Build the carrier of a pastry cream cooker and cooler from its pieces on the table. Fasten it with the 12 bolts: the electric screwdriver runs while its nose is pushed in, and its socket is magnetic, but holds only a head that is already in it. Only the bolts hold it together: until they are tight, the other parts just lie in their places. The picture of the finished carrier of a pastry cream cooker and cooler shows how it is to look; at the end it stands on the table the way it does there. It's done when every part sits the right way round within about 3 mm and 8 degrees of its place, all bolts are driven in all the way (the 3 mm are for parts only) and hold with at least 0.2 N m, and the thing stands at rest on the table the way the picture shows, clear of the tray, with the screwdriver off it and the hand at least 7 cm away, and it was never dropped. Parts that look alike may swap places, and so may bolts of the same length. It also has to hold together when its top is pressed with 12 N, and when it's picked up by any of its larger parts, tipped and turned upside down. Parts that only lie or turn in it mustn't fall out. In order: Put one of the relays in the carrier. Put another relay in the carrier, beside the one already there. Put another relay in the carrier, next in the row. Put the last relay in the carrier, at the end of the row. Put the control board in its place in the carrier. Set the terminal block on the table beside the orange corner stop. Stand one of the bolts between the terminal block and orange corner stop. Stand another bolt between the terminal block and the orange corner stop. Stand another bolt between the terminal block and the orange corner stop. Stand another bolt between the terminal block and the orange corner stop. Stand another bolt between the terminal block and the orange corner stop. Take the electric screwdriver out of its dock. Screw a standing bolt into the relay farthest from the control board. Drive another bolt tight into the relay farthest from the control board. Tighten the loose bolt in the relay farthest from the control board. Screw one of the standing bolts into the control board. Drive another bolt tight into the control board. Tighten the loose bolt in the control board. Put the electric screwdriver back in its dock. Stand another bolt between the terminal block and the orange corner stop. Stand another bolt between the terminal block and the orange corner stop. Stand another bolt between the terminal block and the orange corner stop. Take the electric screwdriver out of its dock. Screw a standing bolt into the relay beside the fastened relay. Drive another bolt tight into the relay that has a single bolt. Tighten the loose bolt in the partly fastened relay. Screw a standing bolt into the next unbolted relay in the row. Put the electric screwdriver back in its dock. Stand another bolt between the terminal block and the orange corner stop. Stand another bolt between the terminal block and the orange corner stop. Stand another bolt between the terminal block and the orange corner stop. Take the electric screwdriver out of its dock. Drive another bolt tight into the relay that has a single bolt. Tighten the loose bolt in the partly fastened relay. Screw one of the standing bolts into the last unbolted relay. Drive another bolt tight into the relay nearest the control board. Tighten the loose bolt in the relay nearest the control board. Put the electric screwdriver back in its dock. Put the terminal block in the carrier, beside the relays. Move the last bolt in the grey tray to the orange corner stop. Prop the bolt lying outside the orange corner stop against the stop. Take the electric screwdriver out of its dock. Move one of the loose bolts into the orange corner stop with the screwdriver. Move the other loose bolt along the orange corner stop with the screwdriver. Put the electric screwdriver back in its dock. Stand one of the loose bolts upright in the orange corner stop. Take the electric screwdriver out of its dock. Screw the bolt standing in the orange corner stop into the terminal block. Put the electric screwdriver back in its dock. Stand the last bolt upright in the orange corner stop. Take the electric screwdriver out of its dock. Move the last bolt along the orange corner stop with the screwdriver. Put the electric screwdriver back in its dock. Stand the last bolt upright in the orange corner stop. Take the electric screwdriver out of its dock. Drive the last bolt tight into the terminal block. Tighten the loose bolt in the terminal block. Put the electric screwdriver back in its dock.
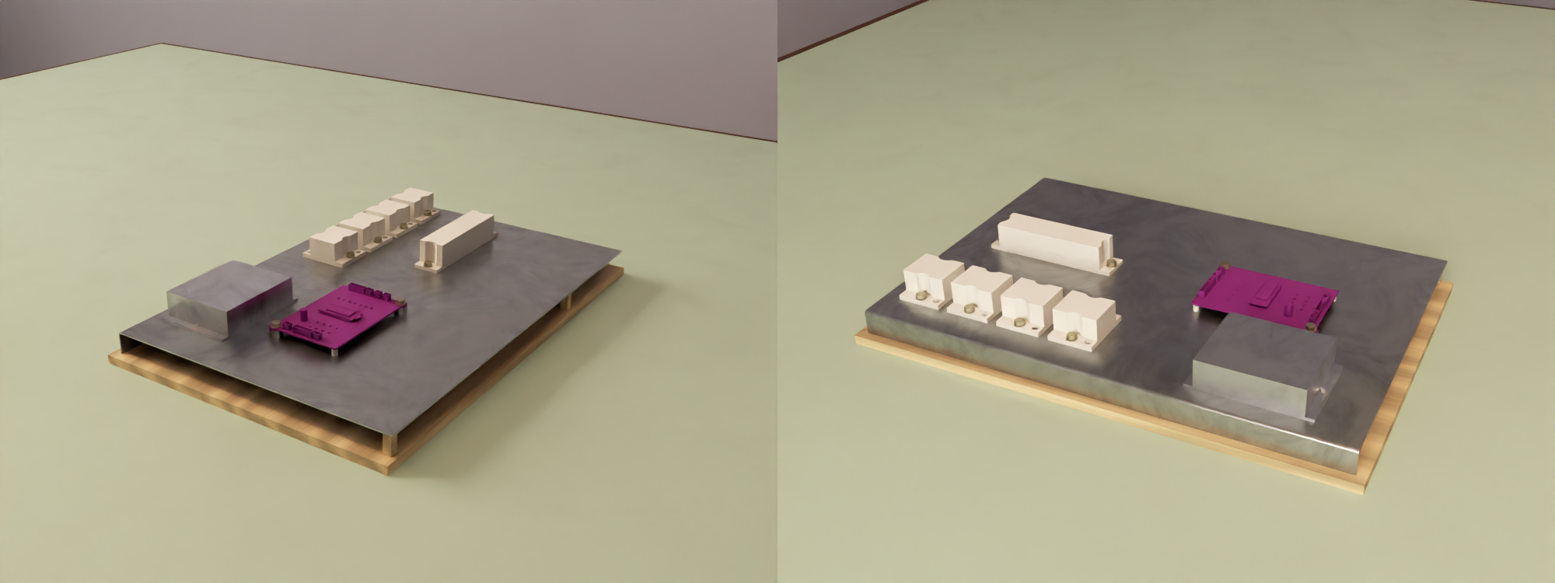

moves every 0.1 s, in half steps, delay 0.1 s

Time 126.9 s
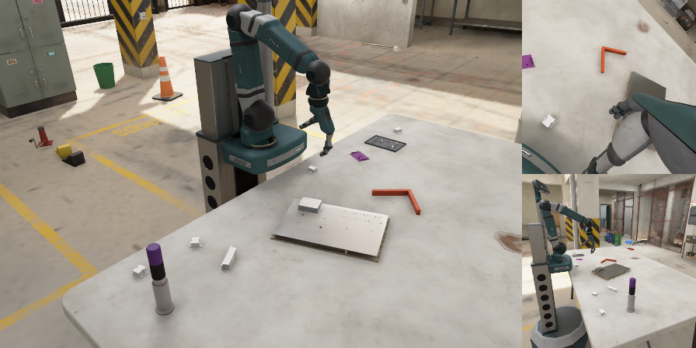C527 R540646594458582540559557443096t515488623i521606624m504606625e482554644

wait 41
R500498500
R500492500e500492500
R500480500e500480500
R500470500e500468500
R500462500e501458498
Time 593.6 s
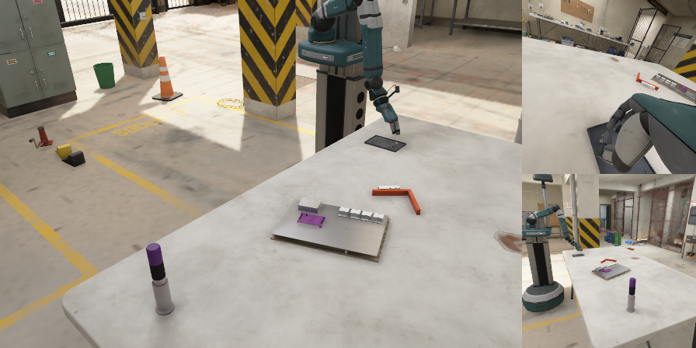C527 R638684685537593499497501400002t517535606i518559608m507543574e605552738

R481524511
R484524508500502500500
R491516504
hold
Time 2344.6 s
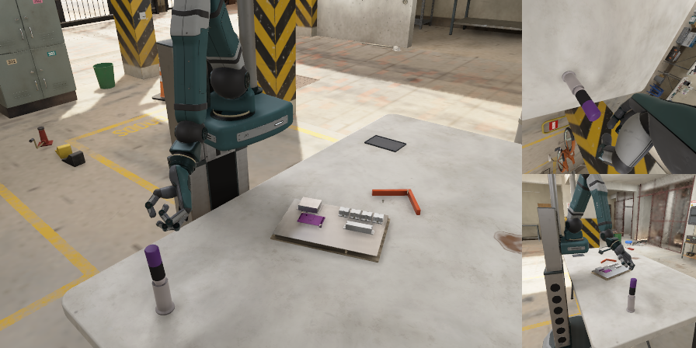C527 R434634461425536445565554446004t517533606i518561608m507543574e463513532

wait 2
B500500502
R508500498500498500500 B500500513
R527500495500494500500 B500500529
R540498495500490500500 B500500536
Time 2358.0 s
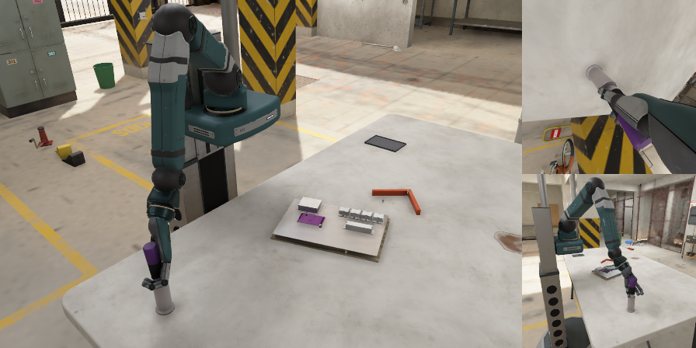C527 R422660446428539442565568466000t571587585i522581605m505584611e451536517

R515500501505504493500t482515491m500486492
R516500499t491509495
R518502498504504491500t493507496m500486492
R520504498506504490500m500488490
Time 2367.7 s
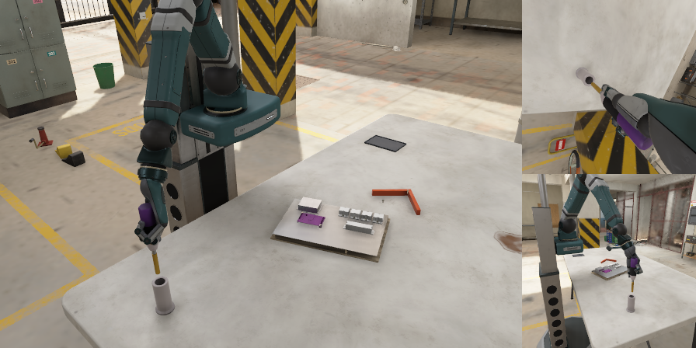C527 R424635447429550450568566470000t570593579i521556588m505546574e456519532

E610513
E579509
E546505
hold
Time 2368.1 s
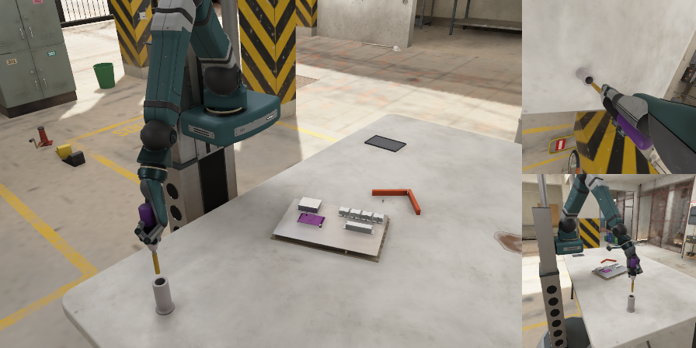C527 R424635447429550450568566470000t570593579i521556588m505546574e456519532

hold
hold
hold
hold
hold
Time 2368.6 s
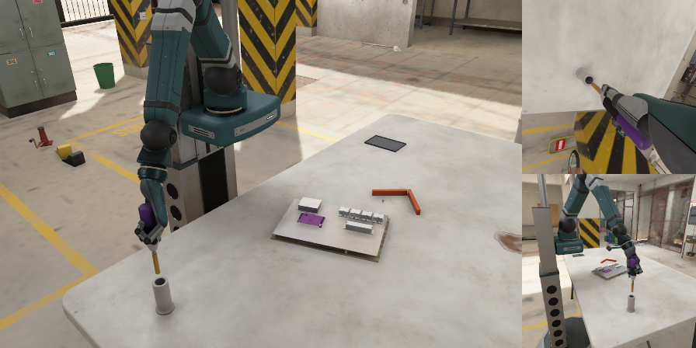C527 R424635447429550450568566470000t570593579i521556588m505546574e456519532

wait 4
R522500496499496498500
R548502491499490498500
R573504491502486499500
R592506490502482499500
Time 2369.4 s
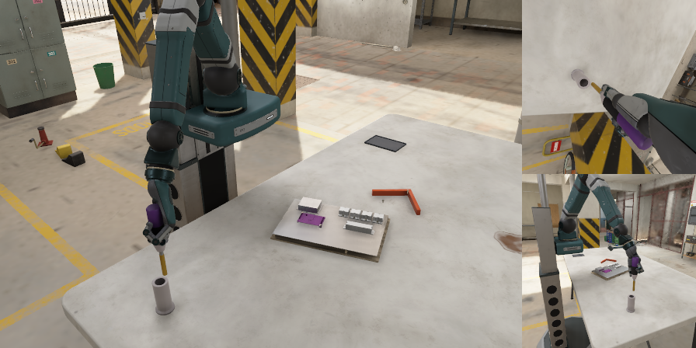C527 R430636446432550447570566473000t570593579i521556588m505546574e457519532

R602506493500480500500
R605506496500478500500
R607506502502478499500
R608508504501478497500i501497495
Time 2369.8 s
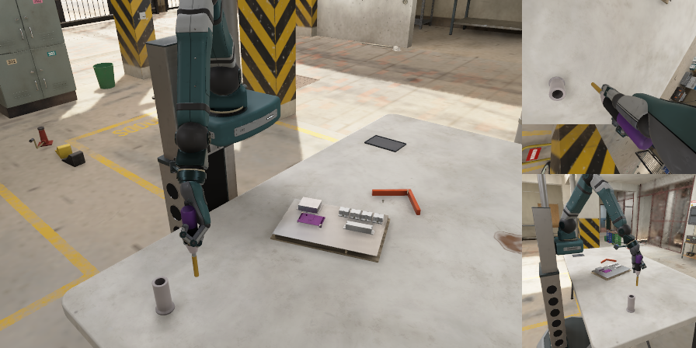C527 R451637444441550437573567484000t570593579i522556588m505546574e465519531

R608508506499478498500
R608506510501478497500
R607506515501478497500
R608506516501478497500
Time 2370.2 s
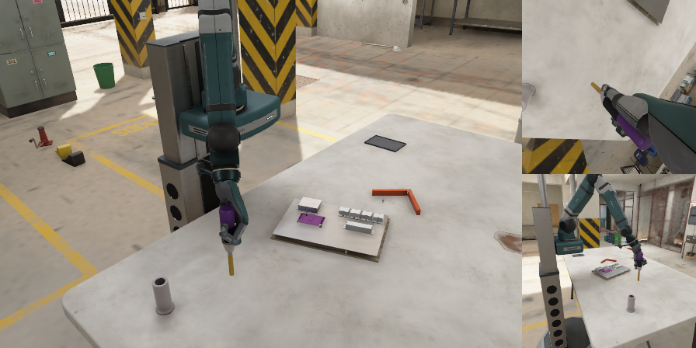C527 R476639446453550428575566497000t570593579i522555588m505546574e475519531

R609508518502478499500
R608506523502478499500
R607506525499478498500
R606506528499478498500
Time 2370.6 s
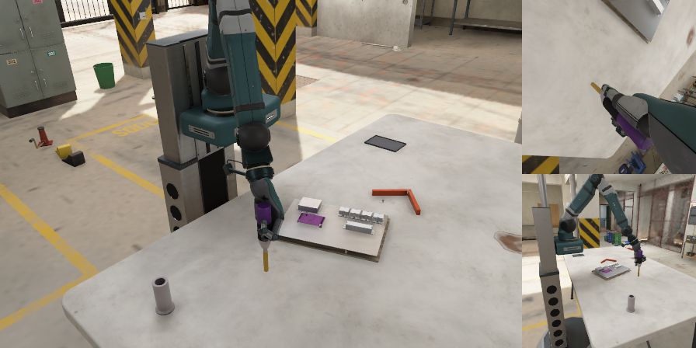C527 R499641450465550421574566509000t570593579i522555587m505546574e484519532

R604506530502478499500
R601506534502478499500
R601504538502478499500
R600504541502478499500
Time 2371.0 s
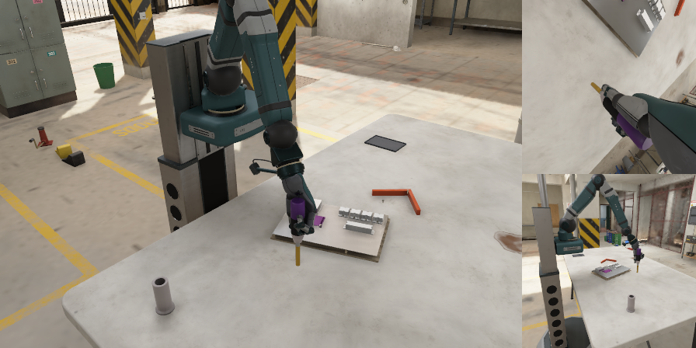C527 R517643455477551417572566520000t570593579i522555587m505546574e490520534

R598504543500478500500
R595502546499478498500i500497495
R595502551502478499500
R596504555502478499500
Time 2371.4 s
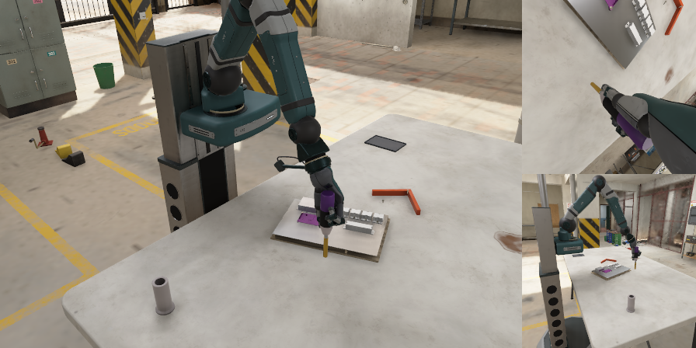C527 R538643464490550414568566531000t572592579i522555587m505546574e499521537

R597504557502478499500
R593504558502478499500
R591504563502478499500
R588504566501478497500
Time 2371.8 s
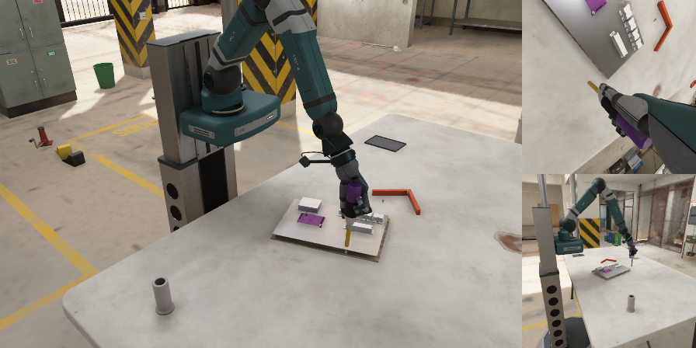C527 R560645477506551414561566543000t575590579i522555587m505546574e509523543

R586506567502478499500
R584506568502478499500
R582506568502478499500
R583506570502478499500
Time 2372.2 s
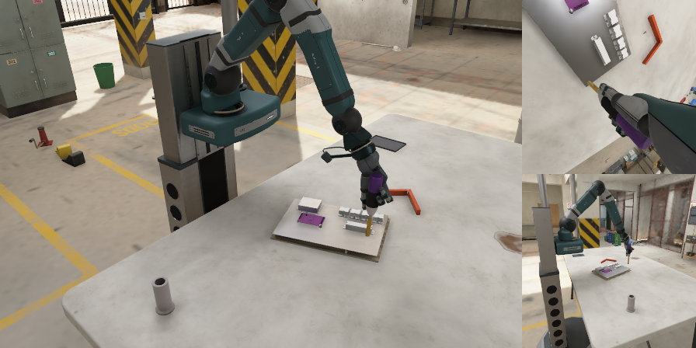C527 R578646490519551416554566552000t575590579i522555587m505546574e517525548

R580504573502480499500
R573504578502480499500
R569504579502480499500
R570504581500480500500
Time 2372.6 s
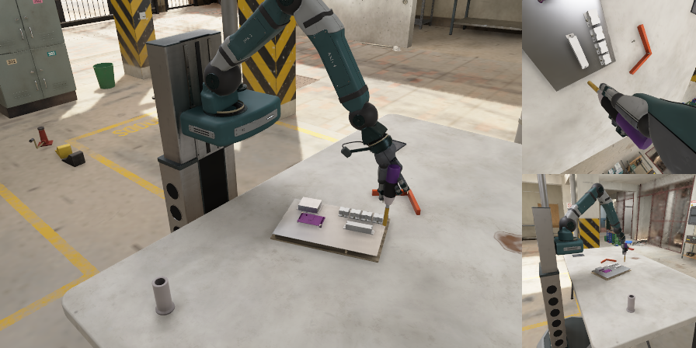C527 R594648506531551420545566560000t575590579i522555587m505546574e523527554

R566504583500480500500m500500494
R562506584502480499500
R559504587502480499500
R556504590502480499500
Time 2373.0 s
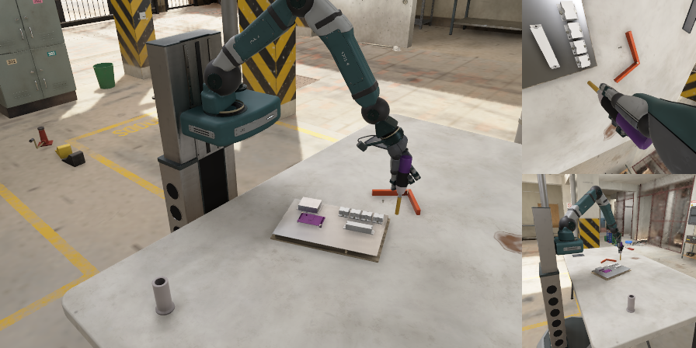C527 R608649523543550425536566565000t575590579i522555587m505546574e529530561

R557504592502480499500
R557504592503482501500
R552504592503482501500
R548506591500482500500
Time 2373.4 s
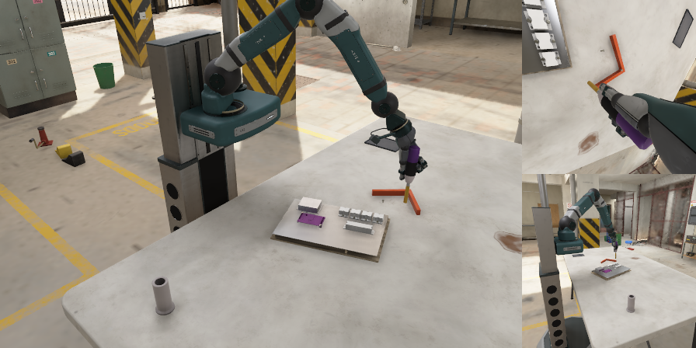C527 R620650542552551432527566570000t575590579i522555587m505546574e534533569

R545504594500480500500
R542504598500482500500
R539504592502484499500
R534506583501486502500
